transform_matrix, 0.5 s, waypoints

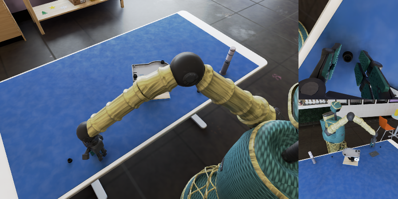R 784 151 26, 0 1 -100, 98 -18 0, 42. Base. Camera 395 410 981, 23 -57 -79, -92 -38 0
matrix: 0.177 0.984 -0.002 0.784 0.984 -0.177 0.007 0.151 0.006 -0.003 -1.000 0.026; gripper: 0.042
base: 0.000 0.000 0.000

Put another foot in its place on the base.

matrix: 0.176 0.984 -0.007 0.784 0.984 -0.175 0.002 0.151 0.001 -0.007 -1.000 0.018
